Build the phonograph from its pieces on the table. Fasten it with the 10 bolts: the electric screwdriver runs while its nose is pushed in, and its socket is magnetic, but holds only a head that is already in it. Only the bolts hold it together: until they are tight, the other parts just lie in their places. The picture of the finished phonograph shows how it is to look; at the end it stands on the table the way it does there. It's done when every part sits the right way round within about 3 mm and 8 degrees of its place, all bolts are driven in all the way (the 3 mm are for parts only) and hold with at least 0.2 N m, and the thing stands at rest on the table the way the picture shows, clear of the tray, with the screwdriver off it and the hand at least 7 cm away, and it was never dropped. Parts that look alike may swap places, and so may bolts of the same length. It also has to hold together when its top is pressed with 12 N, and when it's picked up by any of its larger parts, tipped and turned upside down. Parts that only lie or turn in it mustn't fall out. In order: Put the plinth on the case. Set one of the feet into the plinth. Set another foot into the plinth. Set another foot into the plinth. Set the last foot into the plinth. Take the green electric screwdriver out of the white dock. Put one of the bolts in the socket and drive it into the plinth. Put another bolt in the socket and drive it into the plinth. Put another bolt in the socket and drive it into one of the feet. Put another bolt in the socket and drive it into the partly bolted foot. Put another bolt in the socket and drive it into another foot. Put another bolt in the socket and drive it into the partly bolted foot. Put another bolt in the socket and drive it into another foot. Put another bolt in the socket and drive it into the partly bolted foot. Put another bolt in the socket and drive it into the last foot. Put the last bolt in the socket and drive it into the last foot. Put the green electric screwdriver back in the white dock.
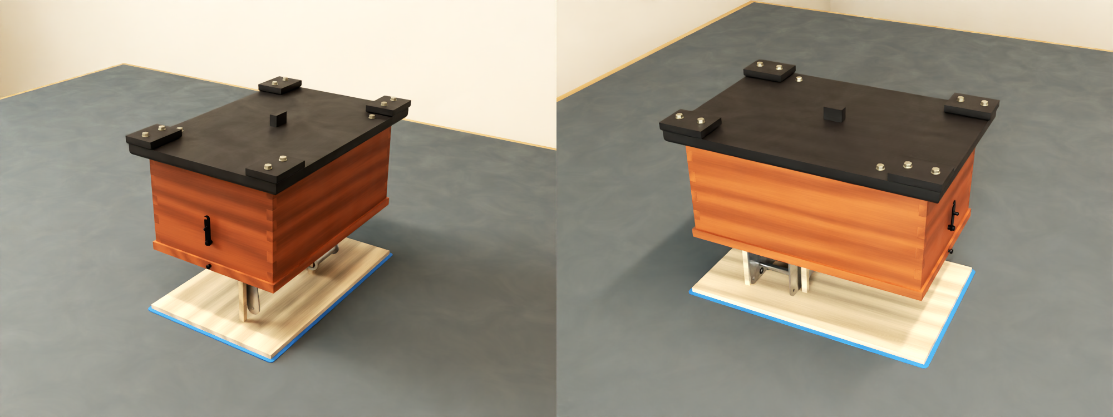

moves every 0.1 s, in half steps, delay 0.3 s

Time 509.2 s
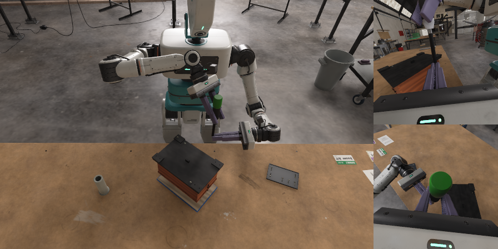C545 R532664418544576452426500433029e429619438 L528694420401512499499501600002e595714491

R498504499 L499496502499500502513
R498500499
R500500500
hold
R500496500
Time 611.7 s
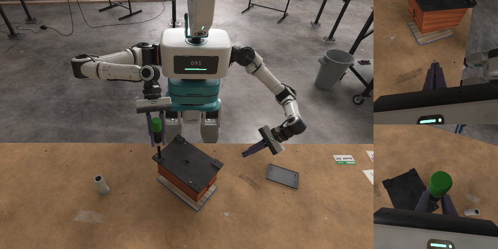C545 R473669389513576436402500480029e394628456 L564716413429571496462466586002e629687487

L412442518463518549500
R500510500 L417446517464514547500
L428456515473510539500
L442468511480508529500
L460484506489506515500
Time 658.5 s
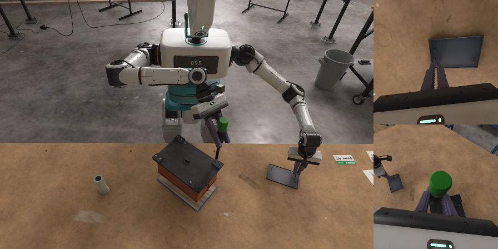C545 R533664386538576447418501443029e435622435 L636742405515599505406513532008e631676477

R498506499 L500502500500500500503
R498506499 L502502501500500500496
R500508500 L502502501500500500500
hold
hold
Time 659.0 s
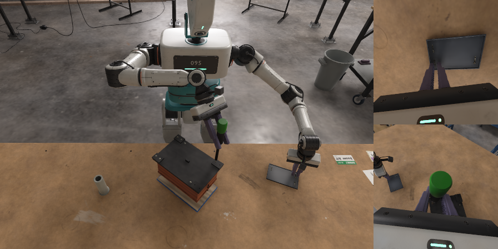C545 R533665386538575446418501443029e434623435 L636745405515599506407512534011e630677476

L496502499
L496500499
L496502499499500504500
L499502497496500507500
L501504498494500511500
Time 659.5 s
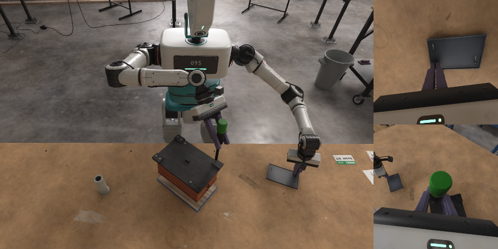C545 R533666386538575446418501443029e434623435 L636745405515599506407512534004e630677476

L501506498496500513500
L500506500496500513500
L498508499494500511495e502508513
L498508499498500508500
L498508499498500506500
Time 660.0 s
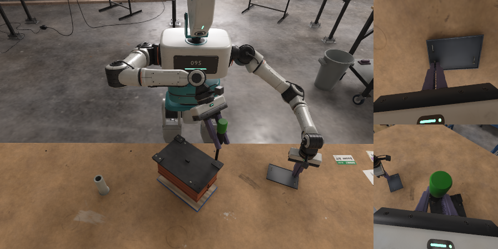C545 R533666386538575446418501443029e434623435 L636746405508600503406506534004e631676478

hold
hold
hold
hold
hold
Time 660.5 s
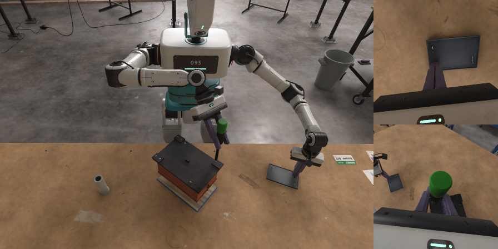C545 R533666386538575446418501443029e434623435 L636746405501600500406501533001e632677480

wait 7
R498504499
R498500499
R501498498
R503492499
hold
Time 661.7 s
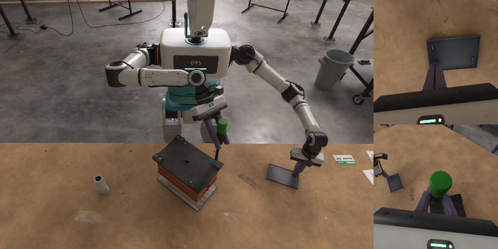C545 R533665386538575446418501443029e434623435 L636746405501600500406501533002e632677480

R502498501
R503502499
R503506499
R500506500
R500506500
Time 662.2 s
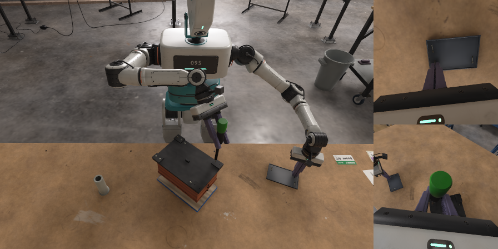C545 R533665386538575446418501443029e434622435 L636746405501600500406501533002e632677480

R501508498
R501510498
hold
hold
hold
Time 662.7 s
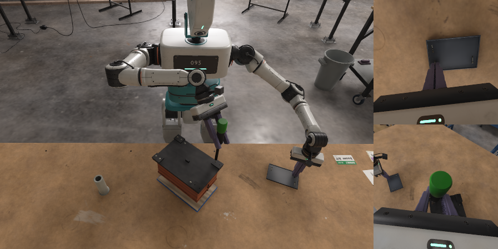C545 R533665386538575446418501443029e434622435 L636746405501600500406501533002e632677480

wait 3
R501504498
R501500498
R501494498
R503490499
R503486497
R503490499
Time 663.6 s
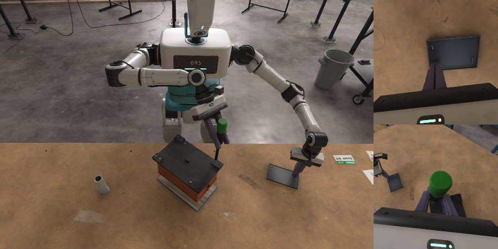C545 R533665386538575447418501443029e434622435 L636746405501600500406501533002e632677480

R501494498
hold
hold
hold
hold
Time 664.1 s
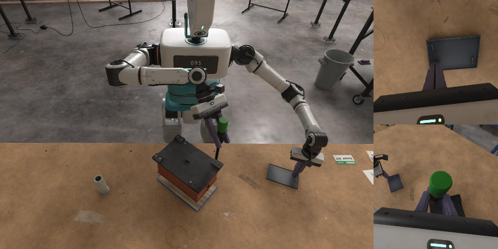C545 R533663386538576446418501443029e435621435 L636746405501600500406501533002e632677480

hold
hold
hold
hold
hold
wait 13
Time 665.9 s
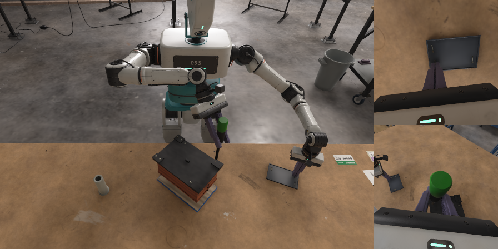C545 R533663386538575446418501443029e435621435 L636746405501600500406501533002e632677480

hold
hold
hold
hold
hold
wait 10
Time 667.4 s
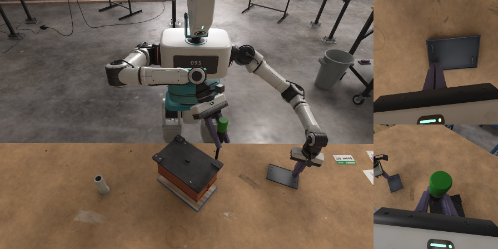C545 R533663386538575446418501443029e435621435 L636746405501600500406501533002e632677480

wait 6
R500502500
R500504500
R500506500
R500506500
R499508502
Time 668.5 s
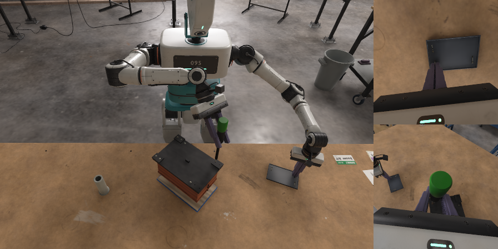C545 R533663386538575446418501443029e434622435 L636746405501600500406501533002e632677480

R499508502
R500506500
hold
R500502500
R500504500
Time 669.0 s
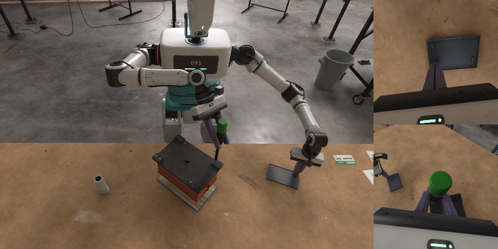C545 R533666386538575446418501443029e434622435 L636746405501600500406501533002e632677480

hold
hold
hold
hold
hold
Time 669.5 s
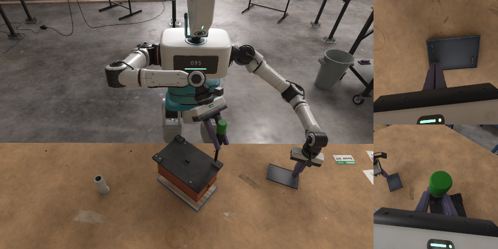C545 R533667386538575446418501443029e434623435 L636746405501600500406501533002e632677480

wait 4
L500504500
R502502501 L500498500
R500506500 L496484501499502502500
R500508500 L485468501500504506500
R499508502 L463458505498512514500
R499510502 L440456510495520522500
R500508500 L421460517494526532500
R498510499 L405462520494530538500
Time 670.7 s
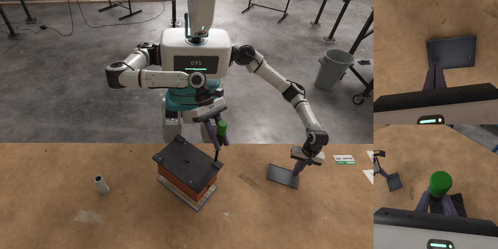C545 R533668386538576447418501443029e434624435 L634742405499600500406499535002e633676481

L398460517493532542500
R498510499 L395458514490534543500
L393456514488532542500
L392456516486530542500e491526510
R500510500 L396458517482530543500
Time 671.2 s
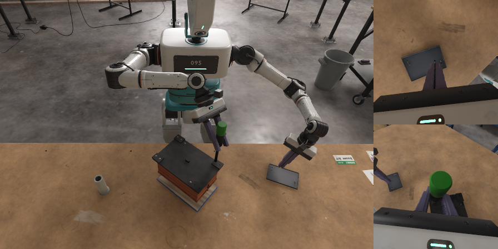C545 R533669386538575446418501443029e433624435 L612731409470595497421477557002e635675486

L396458517478528541500
L398456515478526541500
L401456514478526543500
L401454514474524542500
R499510497 L401452514472520541500e465550512
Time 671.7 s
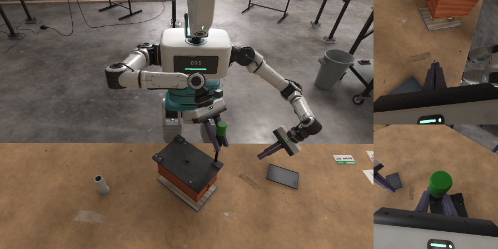C545 R533669386538575446418501443029e433624435 L583719413436577496453464581002e633681489

R498510499 L400452516472516541500
L399454514470514541500
R500510500 L401456514468512540500
R501510498 L407456516468512540500
L418462513474510534500
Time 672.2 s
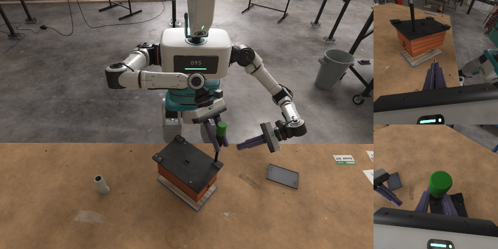C545 R533669386538575446418501443029e433624435 L555706417411546497483475595002e625693491

L432470509481506525500
R498510499 L450482505488504517500
L470492503493502508500
L485498501
hold
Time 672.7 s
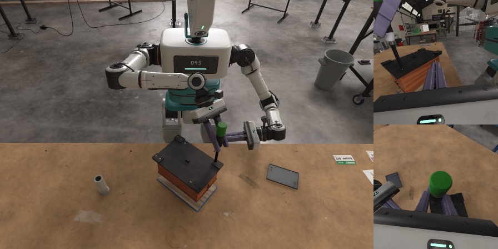C545 R533669386538575446418501443029e434624435 L532695420401514498497498600002e612705493

hold
hold
R500510500
hold
hold
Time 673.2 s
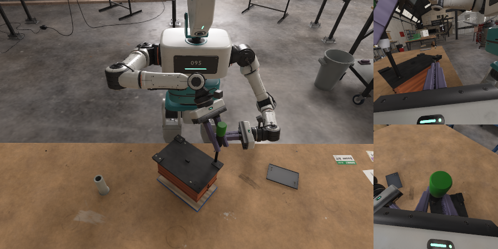C545 R533670386538575446418501443029e433625435 L527694420401511498498501600002e609707493

R500510500
hold
R498512499
hold
hold
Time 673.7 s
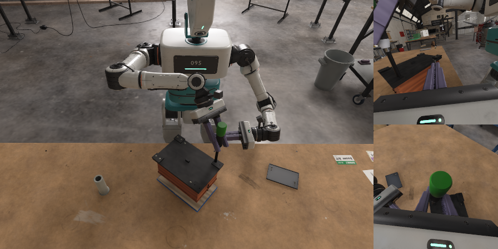C545 R533670386538575446418501443029e434625435 L528694420401511498498501600002e609707493

hold
hold
hold
R501510498
hold
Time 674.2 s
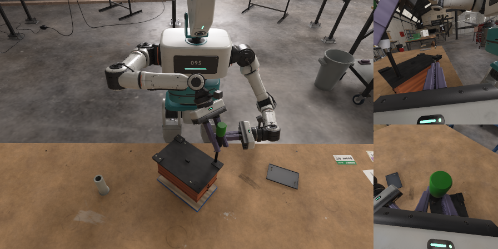C545 R533670386538575446418501443029e433625435 L528694420401511498498501600002e609707493

hold
R498510499
hold
hold
hold
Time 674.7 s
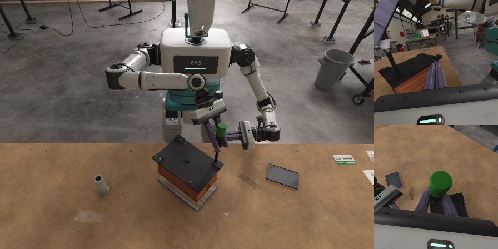C545 R533670386538575446418501443029e434625435 L528694420401511498498501600002e609707493

hold
R500510500
hold
R500512500
hold
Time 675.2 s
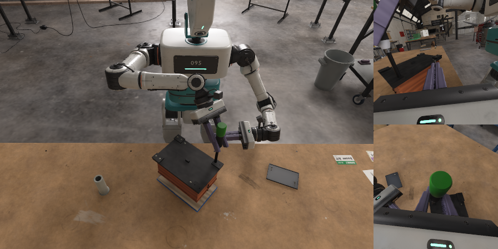C545 R533670386538575446418501443029e433625435 L528694420401511498498501600002e609707493

hold
hold
hold
hold
hold
